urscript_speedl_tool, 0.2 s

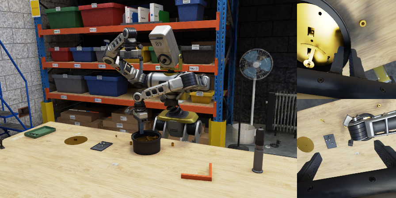R -99 174 1423, 1 100 1, 90 0 -43, 110. L -58 519 1405, 1 100 -1, -40 2 92, 13. Base. Camera 602, -1 23 97, 100 3 0

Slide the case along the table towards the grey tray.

speedl(in_tool([0.003, -0.004, 0.006, 0.00, 0.00, 0.04]), a=5) # right
rq_move(0) # right
speedl(in_tool([0.000, 0.000, 0.000, 0.00, 0.00, 0.00]), a=5) # left
rq_move(254) # left
set_base([0.000, 0.000, 0.00])
